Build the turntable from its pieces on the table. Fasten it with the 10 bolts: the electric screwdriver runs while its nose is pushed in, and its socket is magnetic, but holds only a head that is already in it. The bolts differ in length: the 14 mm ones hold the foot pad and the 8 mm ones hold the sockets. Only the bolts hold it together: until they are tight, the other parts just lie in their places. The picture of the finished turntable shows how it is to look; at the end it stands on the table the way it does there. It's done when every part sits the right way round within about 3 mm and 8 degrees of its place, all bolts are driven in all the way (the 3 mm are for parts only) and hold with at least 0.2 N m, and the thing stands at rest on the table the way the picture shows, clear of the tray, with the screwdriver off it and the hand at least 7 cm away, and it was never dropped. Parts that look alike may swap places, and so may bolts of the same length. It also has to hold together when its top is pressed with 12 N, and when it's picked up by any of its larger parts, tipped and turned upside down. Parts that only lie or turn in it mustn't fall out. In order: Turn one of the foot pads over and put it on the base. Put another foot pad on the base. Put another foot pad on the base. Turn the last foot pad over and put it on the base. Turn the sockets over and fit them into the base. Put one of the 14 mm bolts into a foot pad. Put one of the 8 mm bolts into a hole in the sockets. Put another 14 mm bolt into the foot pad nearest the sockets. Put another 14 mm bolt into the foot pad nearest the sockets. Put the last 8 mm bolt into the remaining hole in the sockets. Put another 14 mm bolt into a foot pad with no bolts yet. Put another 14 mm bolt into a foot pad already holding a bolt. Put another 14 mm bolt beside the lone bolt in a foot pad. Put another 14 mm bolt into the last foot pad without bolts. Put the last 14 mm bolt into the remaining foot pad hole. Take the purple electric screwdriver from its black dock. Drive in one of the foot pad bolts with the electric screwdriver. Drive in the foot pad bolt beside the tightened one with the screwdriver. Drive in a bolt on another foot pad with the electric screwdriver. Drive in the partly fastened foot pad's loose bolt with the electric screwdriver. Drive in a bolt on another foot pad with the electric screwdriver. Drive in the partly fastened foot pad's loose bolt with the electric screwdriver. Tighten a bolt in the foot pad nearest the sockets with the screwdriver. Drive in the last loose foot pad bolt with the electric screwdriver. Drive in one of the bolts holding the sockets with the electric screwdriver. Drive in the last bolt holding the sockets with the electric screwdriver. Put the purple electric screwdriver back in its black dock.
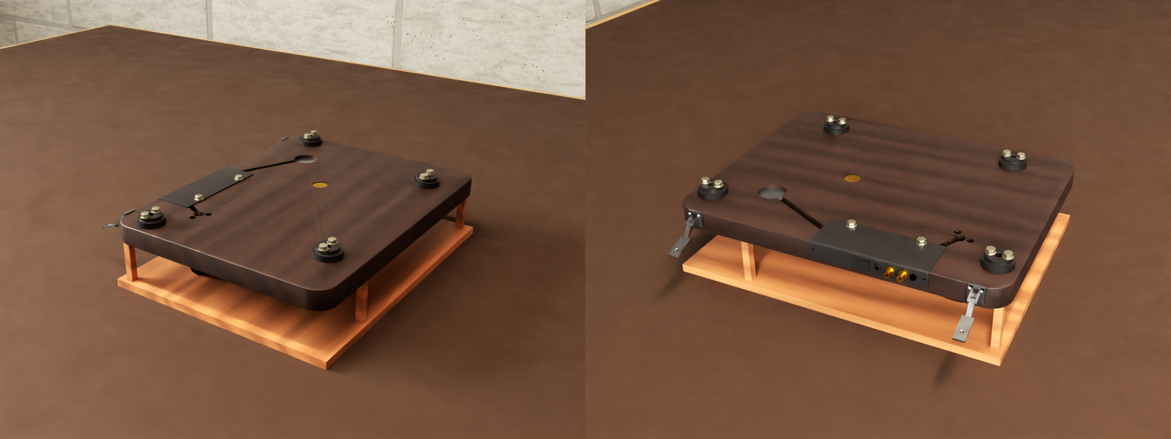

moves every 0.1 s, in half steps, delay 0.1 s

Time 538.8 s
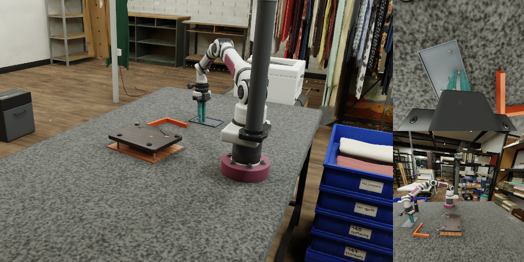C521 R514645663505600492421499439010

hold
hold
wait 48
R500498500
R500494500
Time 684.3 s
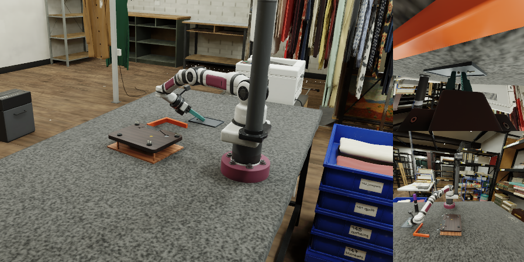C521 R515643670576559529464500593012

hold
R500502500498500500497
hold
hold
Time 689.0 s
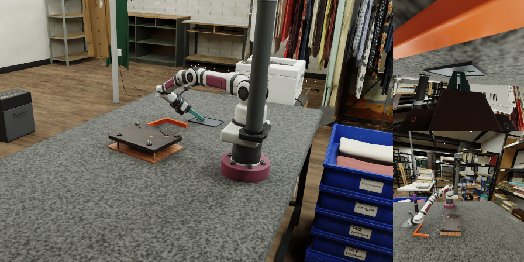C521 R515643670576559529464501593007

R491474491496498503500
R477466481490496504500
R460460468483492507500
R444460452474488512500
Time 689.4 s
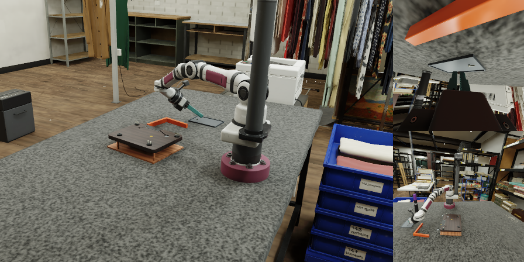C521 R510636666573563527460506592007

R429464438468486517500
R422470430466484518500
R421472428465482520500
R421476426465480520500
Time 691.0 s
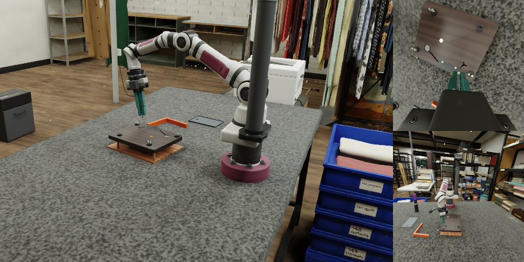C521 R447620602515596477404520522007

R433502412466472530500
R438508419470476527500
R448516431476480524500
R462524451481484519500
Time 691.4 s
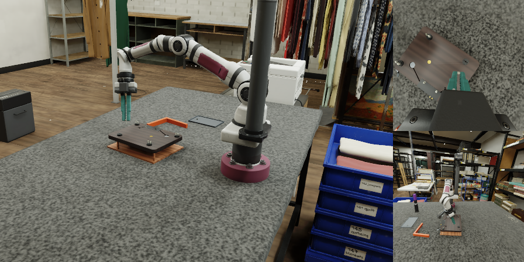C521 R435621586503591459400504501007

R475528470488490512500
R487526484493496507500
R495518493
R498508498
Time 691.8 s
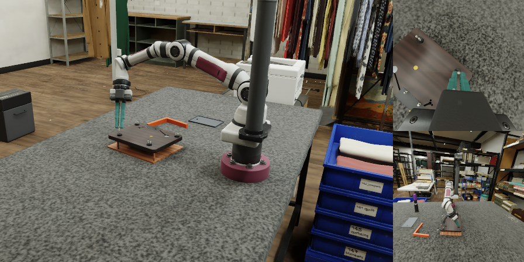C521 R431626582500589454400499497007

hold
hold
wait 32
R500502500
R498504498500500502500
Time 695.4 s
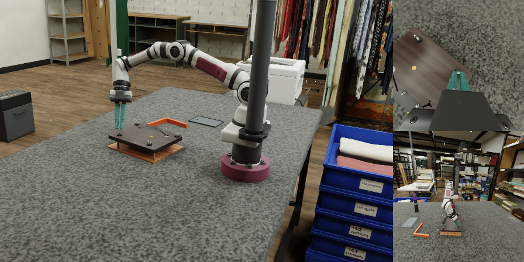C521 R431627582500589454400498497007

R498506498
R500504498500500502500
R500504500
R500504500
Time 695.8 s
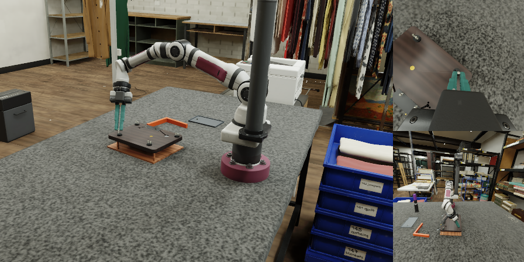C521 R431628581499589454400497497007

R500508500
R500508500
R500508500
R500506500
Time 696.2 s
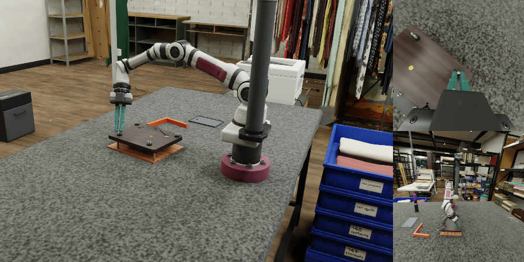C521 R431629581499589454400497497007

R500506500500500500505
hold
hold
hold
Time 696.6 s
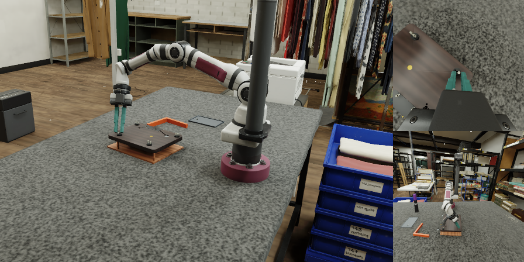C521 R431630581499589454400497497012

hold
hold
hold
hold
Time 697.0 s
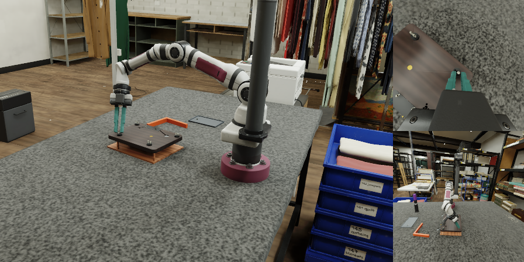C521 R431630581499589454400497497012

hold
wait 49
R500498500
R500494500
R500486502500502500500
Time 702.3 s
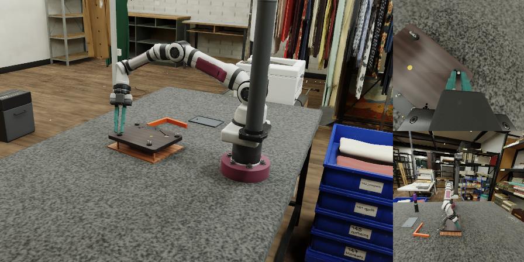C521 R431630581499589454400497497012

R503478508502506498500
R514472522503516493500
R524472539504528487500
R538480559507544481500
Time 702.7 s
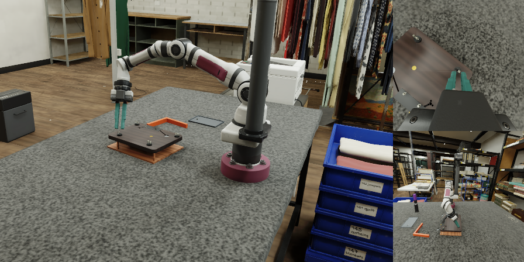C521 R433625584498590456400500505012

R551488575508558476500
R558494584510566476500
R562496585510570474500
R565498587510572476500
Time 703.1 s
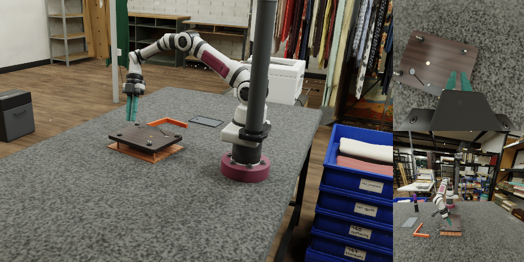C521 R443623600495593463412513546012

R567502586510572476500
R567506586511572478500
R566508585511572480500
R569508586511572482500
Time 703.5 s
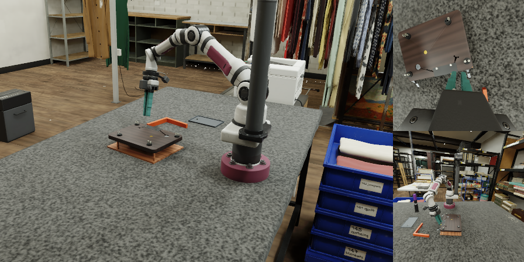C521 R457623618492596472450520584012

R573510587509572482500
R575514585510572484500
R574516581510572486500
R572518582510572488500
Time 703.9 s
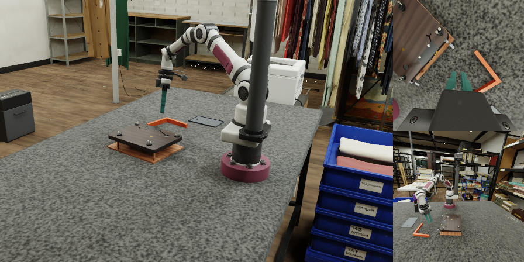C521 R470625633491598481495518598012

R572518582510570488500
R574520579511570490500
R575522575513572492500
R575524575513570494500
